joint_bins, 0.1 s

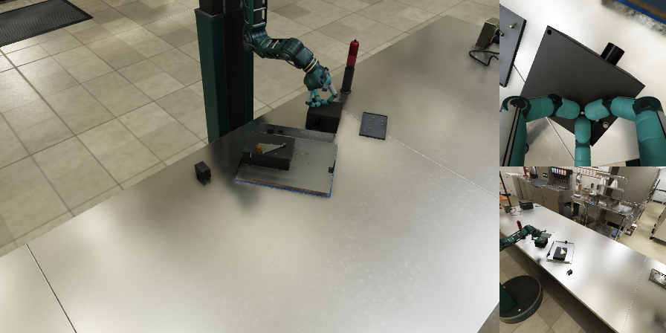R joints 11 -9 121 34 -70 140, 418 16 69, 21 12 -97, -84 -48 -24, 9, tips 0 -13 135, 10 6 133, -11 6 133. Torso joints 679. Base. Camera 1154 -1002 932, -54 48 -69, 67 74 0

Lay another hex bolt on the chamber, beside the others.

128 128 128 128 128 129 24 128 128 128 128 128 128 128 128 128 128 128 128 128
